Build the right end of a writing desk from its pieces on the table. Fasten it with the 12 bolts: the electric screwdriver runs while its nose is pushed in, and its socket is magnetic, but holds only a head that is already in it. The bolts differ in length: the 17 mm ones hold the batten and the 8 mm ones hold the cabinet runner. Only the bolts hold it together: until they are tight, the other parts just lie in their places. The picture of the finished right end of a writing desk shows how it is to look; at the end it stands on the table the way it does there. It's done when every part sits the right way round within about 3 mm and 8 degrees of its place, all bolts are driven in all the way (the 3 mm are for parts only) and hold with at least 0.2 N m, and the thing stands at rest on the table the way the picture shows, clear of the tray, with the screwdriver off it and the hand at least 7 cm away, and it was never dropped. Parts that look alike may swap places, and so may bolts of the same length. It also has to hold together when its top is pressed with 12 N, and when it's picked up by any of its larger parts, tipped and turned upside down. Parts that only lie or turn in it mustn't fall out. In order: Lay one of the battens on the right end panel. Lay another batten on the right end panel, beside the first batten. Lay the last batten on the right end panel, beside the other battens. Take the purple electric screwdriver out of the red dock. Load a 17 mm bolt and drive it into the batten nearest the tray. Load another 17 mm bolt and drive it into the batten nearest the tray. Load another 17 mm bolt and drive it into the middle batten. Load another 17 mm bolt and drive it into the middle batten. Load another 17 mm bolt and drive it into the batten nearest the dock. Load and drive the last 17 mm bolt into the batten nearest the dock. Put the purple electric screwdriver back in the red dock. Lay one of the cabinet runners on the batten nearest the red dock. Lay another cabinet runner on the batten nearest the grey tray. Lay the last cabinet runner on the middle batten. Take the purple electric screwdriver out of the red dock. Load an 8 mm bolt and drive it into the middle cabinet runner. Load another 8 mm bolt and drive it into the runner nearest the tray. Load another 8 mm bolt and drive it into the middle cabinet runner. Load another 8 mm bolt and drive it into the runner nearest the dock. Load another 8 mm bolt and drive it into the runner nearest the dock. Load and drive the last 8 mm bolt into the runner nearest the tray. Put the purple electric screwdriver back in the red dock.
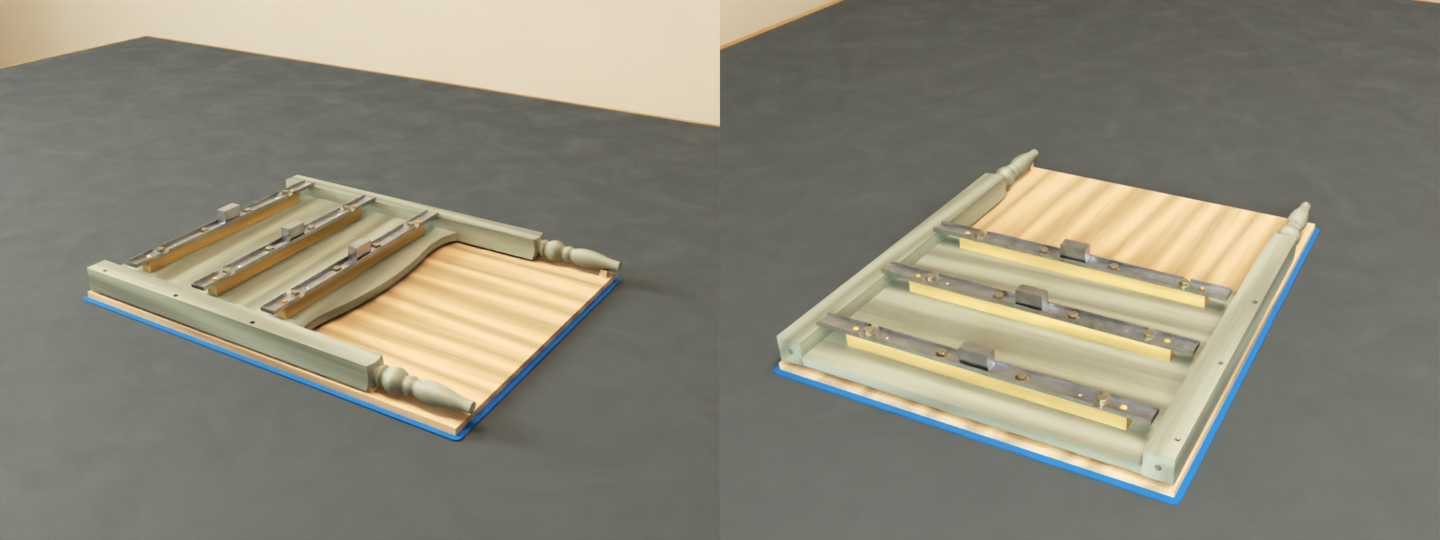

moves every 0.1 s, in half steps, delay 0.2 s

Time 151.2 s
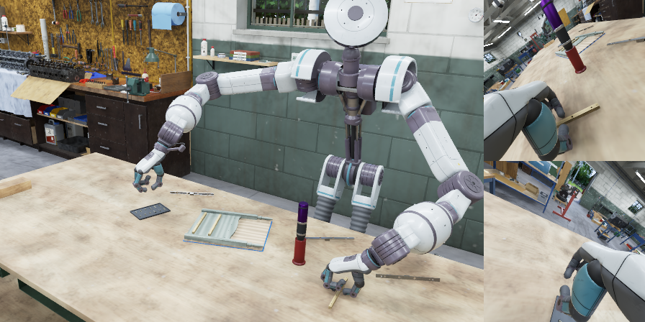C519 R409674658500600500418500442007t524539633i527578635m509554593e462586780 L582709542494600503592507461007t524462633i527423635m509446593e692641596

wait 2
L500502500
hold
L500504500
L500504500
hold
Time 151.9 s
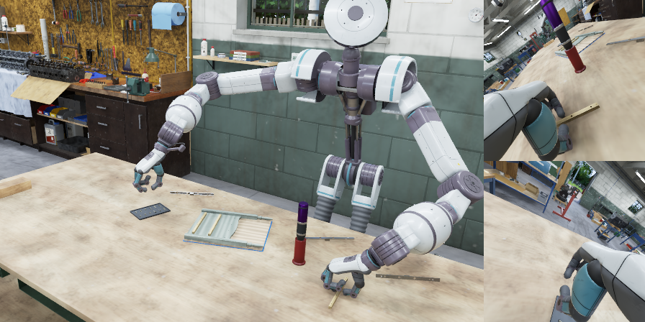C519 R409674658500600500418500442007t524539633i527578635m509554593e462586780 L582710542494600503592507461007t524462633i527423635m509446593e692642596

L500504500
hold
Lt500498501i500501500
Lt500499501
L499504502t500497500i500503499m500500499
L499504502t500496499i500504498m500501496
hold
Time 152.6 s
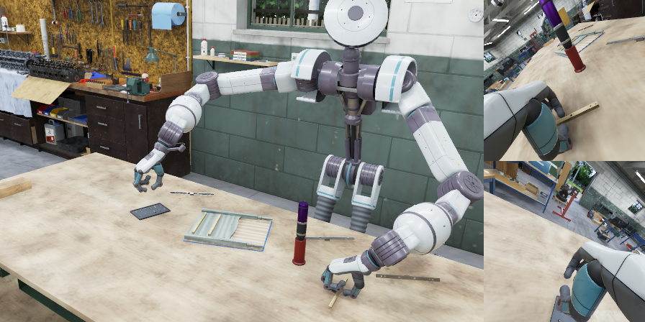C519 R409674658500600500418500442007t524539633i527578635m509554593e462586780 L582710542494600503592506461006t524461633i527423635m509446593e692642596

Lm500500496
Li500501500m500500496
Lt500499500i500501500m500500496
L500502500m500500496
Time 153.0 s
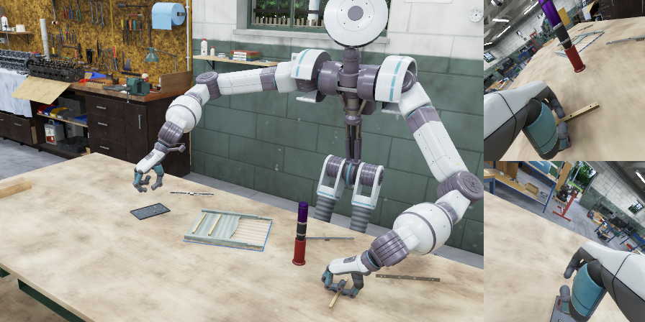C519 R409674658500600500418500442007t524539633i527578635m509554593e462586780 L582711542495600503592506461000t524457632i527427634m509446588e692642596

Lt500499500i500502500m500500496
Lt500498500m500500496
Lm500499497
Li500502500m500499498
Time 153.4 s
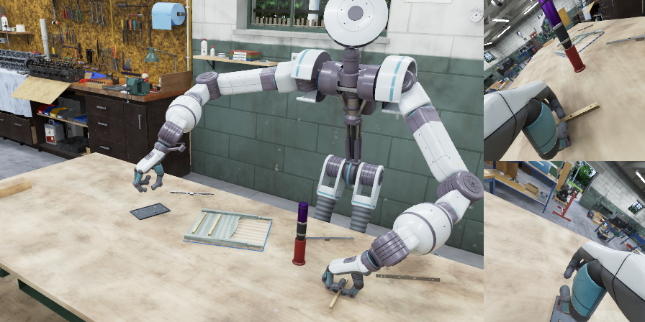C519 R409674658500600500418500442007t524539633i527578635m509554593e462586780 L582711542494600503592506461000t524456632i527428634m509446583e692642596

L500504500t500498500
Lm500499499
hold
Li500502500
hold
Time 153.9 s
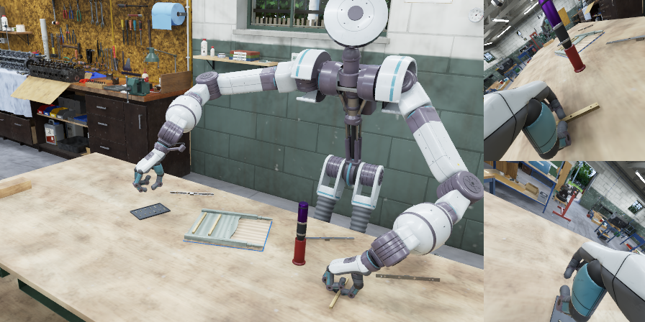C519 R409674658500600500418500442007t524539633i527578635m509554593e462586780 L582711542494600503592506461000t524455632i527429634m509444580e692642596

L500502500
Lt501497500
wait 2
Li501503499
Le471554540
hold
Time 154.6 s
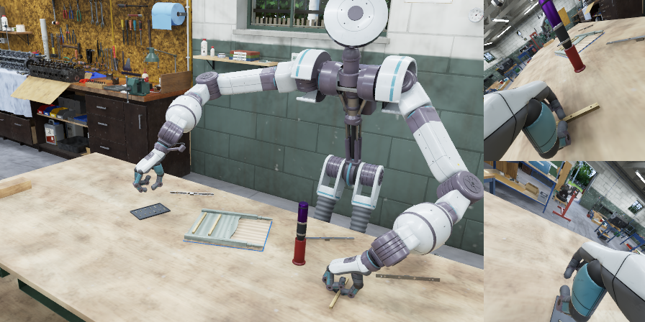C519 R409674658500600500418500442007t524539633i527578635m509554593e462586780 L582710542494600503592507461000t524454632i527429635m509444580e692642596

L502504501t500497499i500503499
L505492494498502499500
L511486490500508500500
L517478481500516500500
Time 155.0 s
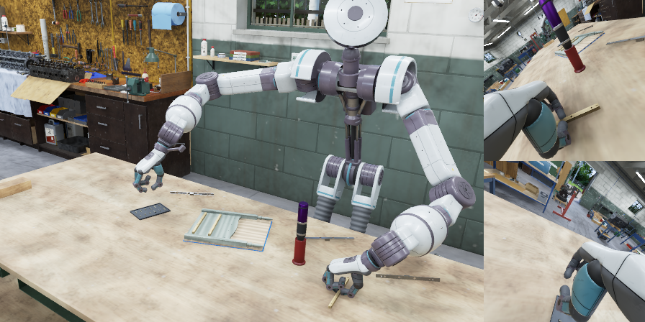C519 R409674658500600500418500442007t524539633i527578635m509554593e462586780 L582710542494600504592507461000t524454632i527430635m509444580e689648601

L524480471500524500500
L532486464500534500500
L538494460501542498500
L540498459501546498500
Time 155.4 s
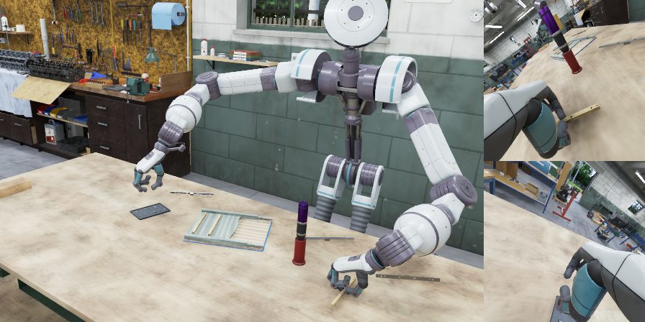C519 R409674658500600500418500442007t524539633i527578635m509554593e462586780 L587706538494600504585507449000t524454633i527430635m509444580e686644596

L541502457501546498500
L541502457501546498500
L538500460501544498500
L534502463499542497500
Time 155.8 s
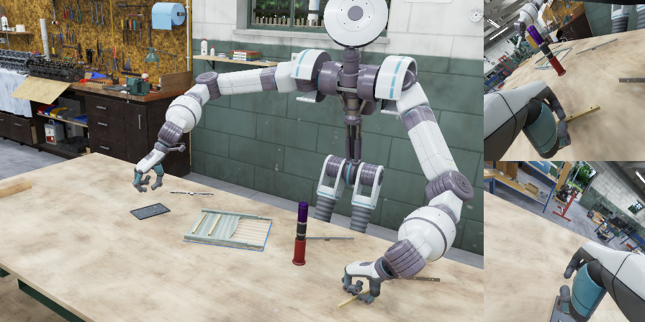C519 R409674658500600500418500442007t524539633i527578635m509554593e462586780 L595706530495600505567507426000t524454633i527430635m509444580e678639590

L530508468499534497500
L521510477499524497500
L515510487500514496500
L508510493
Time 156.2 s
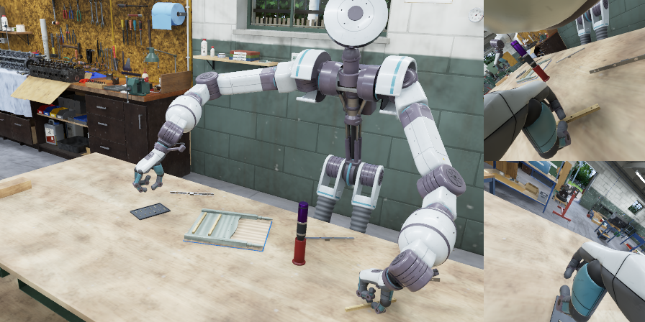C519 R409674658500600500418500442007t524539633i527578635m509554593e462586780 L603707522496600507541508409000t524454633i527430635m509444580e665630583

L503508497499502497500
hold
hold
hold
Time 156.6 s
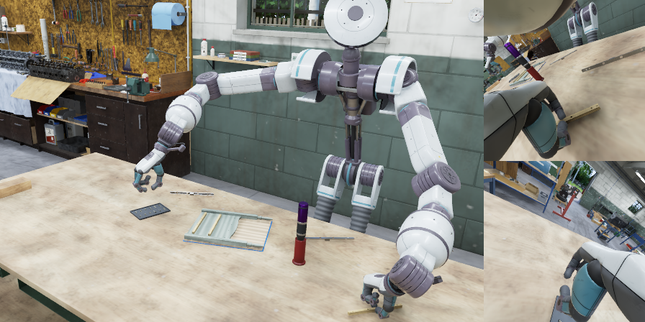C519 R409674658500600500418500442007t524539633i527578635m509554593e462587780 L604709520498600507537507407000t524454633i527430635m509444580e662629582

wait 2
L500502500
L500506500
L500510500
L500510500
L500508500
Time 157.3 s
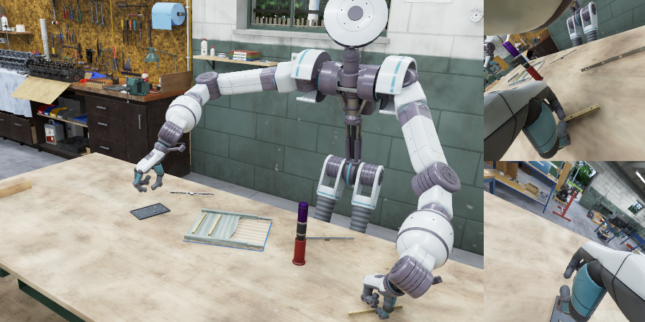C519 R409674658500600500418500442007t524539633i527578635m509554593e462586780 L605710520498600507537507407000t524454633i527430635m509444580e662629582

L500500500
hold
hold
hold
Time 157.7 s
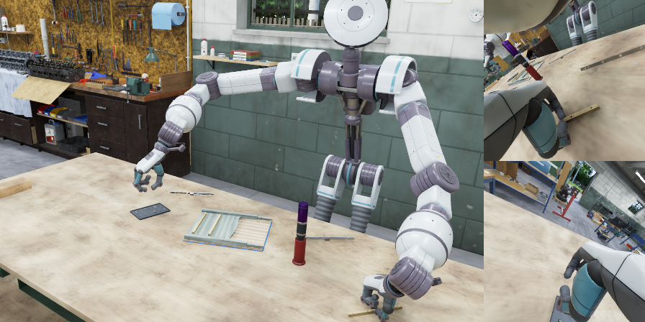C519 R409674658500600500418500442007t524539633i527578635m509554593e462586780 L604710521498600507537507407000t524454632i527430635m509444580e662629582

hold
hold
hold
Lt500498499i500501499
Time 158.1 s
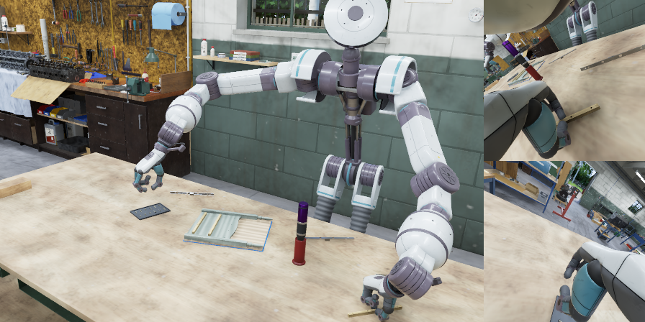C519 R409674658500600500418500442007t524539633i527578635m509554593e462586780 L604710520498600507537507407000t524454633i527430635m509444580e662629582

Lt500501500i500500501
Li500499500
Lt500501500i500499500
Lt500501500i500498500
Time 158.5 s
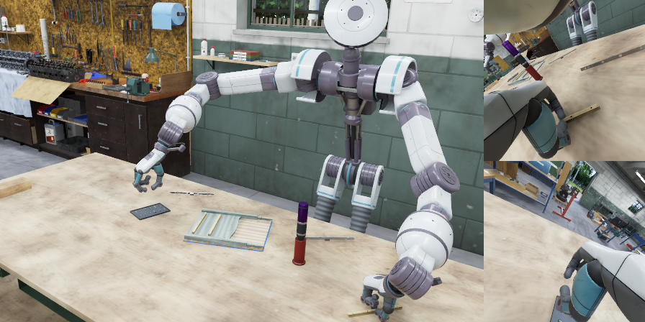C519 R409674658500600500418500442007t524539633i527578635m509554593e462586780 L604710520498600507537507407000t524454633i527429635m509444580e662629582

Lt500502500i500498500
Lt500503500i499497500
Lt500504500
Li500499500
hold
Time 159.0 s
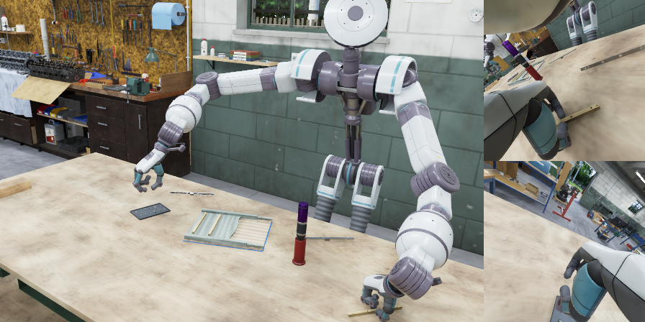C519 R409674658500600500418500442007t524539633i527578635m509554593e462586780 L604710520498600507537507407001t524457632i527426635m509444580e662629582

hold
Lt501501500
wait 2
Lt500499501
Lt500500501i500498500e488520512
L500498500t499502501i499497500m500501506
L499498502t500502500m500500507
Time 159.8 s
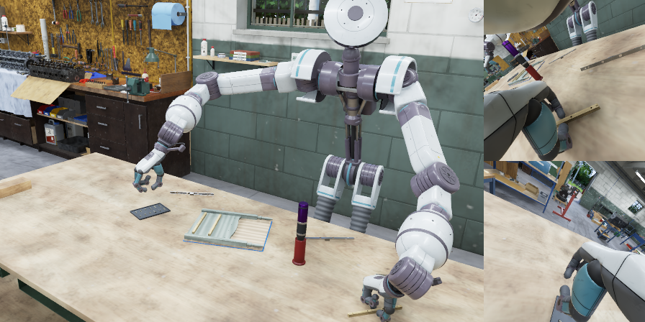C519 R409674658500600500418500442007t524539633i527578635m509554593e462586780 L605710520498600507537507407004t524459633i527426635m509444580e661631583

L500492500m500500507
L500490500i500499500m500500507
L500484500m500501506
L497474501
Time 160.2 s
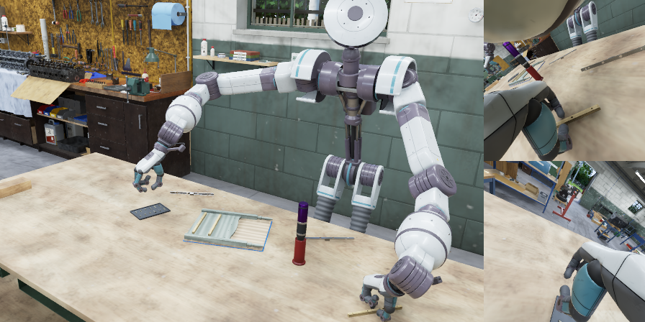C519 R409674658500600500418500442007t524539633i527578635m509554593e462587780 L604709520498600507537507407007t524461633i526423635m509445586e661632584

L492468514
L485466528
L476470544e535518514
L468476556m500500501e539512511
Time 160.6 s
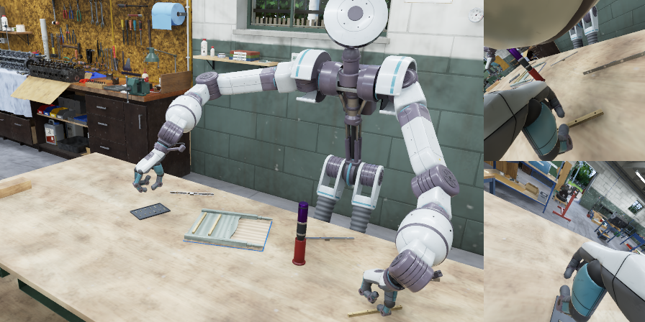C519 R409674658500600500418500442007t524539633i527578635m509554593e462587780 L604704521498600507537507407007t524461633i526422635m509446592e664632584

L469484554
L477490540
L486494522
hold
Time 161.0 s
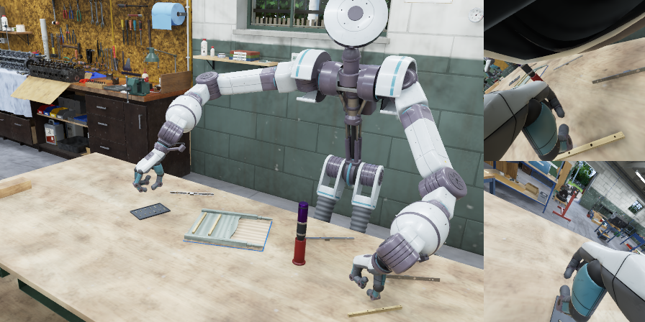C519 R409674658500600500418500442007t524539633i527578635m509554593e462587780 L597699533499600506537506407007t524461633i526422635m509446593e672636588

hold
hold
hold
hold
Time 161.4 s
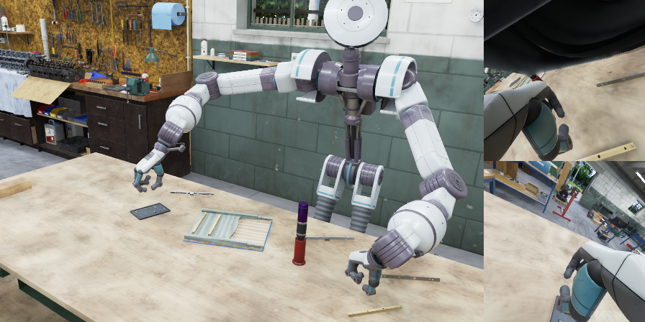C519 R409674658500600500418500442007t524539633i527578635m509554593e462587780 L596698534499600507537507407007t524461633i526422635m509446593e672637588

hold
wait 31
L500502500500494500500
L503502499500486500500
L503500497500474500500
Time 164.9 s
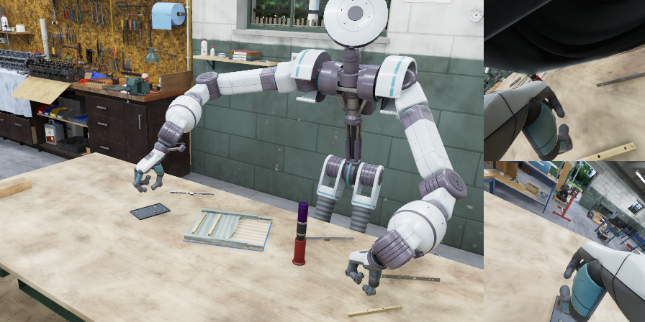C519 R409674658500600500418500442007t524539633i527578635m509554593e462586780 L596698534498600507539507408007t524461633i526422635m509446593e672637588

L505498494499464502500e541510512
L508500493499454502500
L508502493499448502500
L507502494499448502500
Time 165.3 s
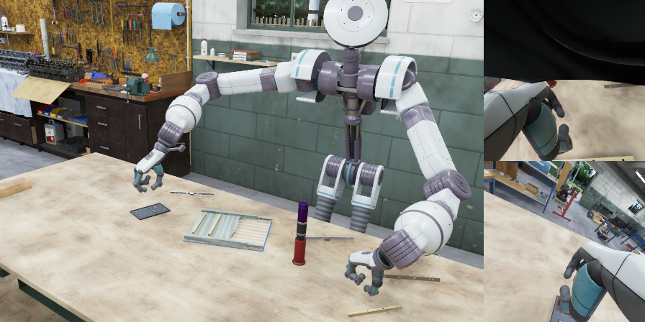C519 R409674658500600500418500442007t524539633i527578635m509554593e462587780 L597698533497600506560506420007t524461633i526422635m509446593e680639591

L508502493499446502500
L506502492499446502500
L508502493499446502500
L507500494499446502500
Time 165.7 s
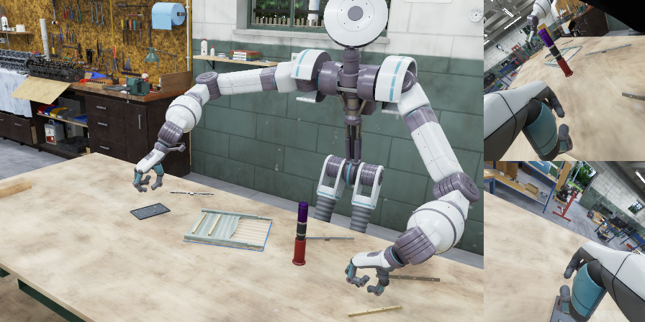C519 R409674658500600500418500442007t524539633i527578635m509554593e462587780 L598699532496600504584506445007t524461633i526422635m509446593e688643596

L507502494499446502500
L505502494499446502500
L505502494499446502500
L505500494499446502500
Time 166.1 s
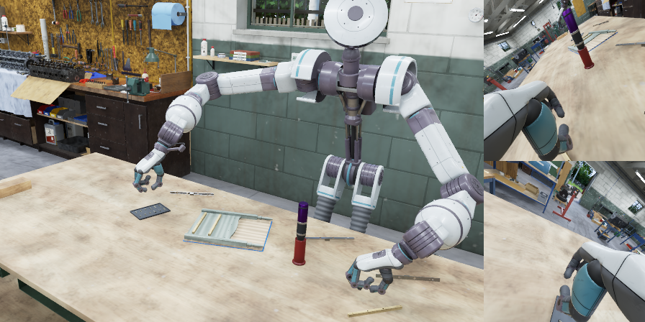C519 R409674658500600500418500442007t524539633i527578635m509554593e462587780 L599699530494600502599506487007t524461633i526422635m509446593e701647605

L507500494497446501500
L506502492497446501500
L505502494497446501500
L505502494497446501500
